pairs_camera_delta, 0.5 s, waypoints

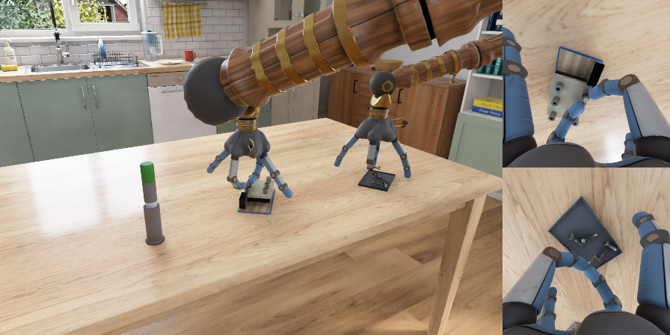R 410 2 1249, 0 93 38, -43 34 -84, 0, tips 0 -9 163, 115 0 177, 0 8 161, -116 0 177. L -13 55 1103, 0 93 38, -58 30 -76, 21, tips 0 20 162, 143 0 160, 0 -20 163, -146 0 158. Base. Camera 524, 0 -93 -38

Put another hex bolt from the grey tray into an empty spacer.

R: position x=-16 y=-12 z=-7 rotation rx=-2.3 ry=+9.5 rz=-0.7 thumb thumb_x=+0 thumb_y=+4 thumb_z=-3 index index_x=+0 index_y=+0 index_z=+0 middle middle_x=+0 middle_y=-6 middle_z=-4 ring ring_x=+0 ring_y=+0 ring_z=+0 | L: rotation rx=+0.1 ry=+0.0 rz=-0.1 grip=+1 thumb thumb_x=+0 thumb_y=+0 thumb_z=+0 index index_x=+4 index_y=+0 index_z=-4 middle middle_x=+0 middle_y=+0 middle_z=+0 ring ring_x=+0 ring_y=+0 ring_z=+0 | base forward=+0 left=+0 turn_left=+0.0
